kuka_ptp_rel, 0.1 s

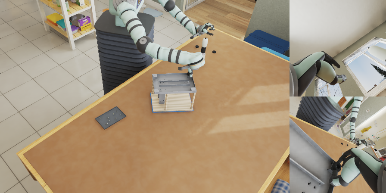R joints 46 57 -21 53 140 -125 -63, 499 -424 917, 7 1 -100, -21 98 0, 14, tips 13 20 91, 14 56 91, 5 37 59. L joints 40 16 -42 51 5 67 -2, 592 21 947, 70 -71 0, 0 0 -100, 15, tips 13 -20 104, 13 -59 106, 5 -37 62. Torso joints 278. Base. Camera 521 -1576 1892, -17 67 -72, 97 25 1

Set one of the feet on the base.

R: PTP_REL {A1 -0.05, A2 0.08, A3 0.05, A4 -0.21, A5 0.09, A6 -0.13, A7 -0.19}
R: GRIP(12.9)
R: SET_thumb({thumb_x 0.8, thumb_y -1.1, thumb_z 0.1})
L: PTP_REL {A1 0.03, A2 -0.03, A3 -0.01, A4 -0.05, A5 0.00, A6 0.00, A7 -0.01}
L: GRIP(14.6)
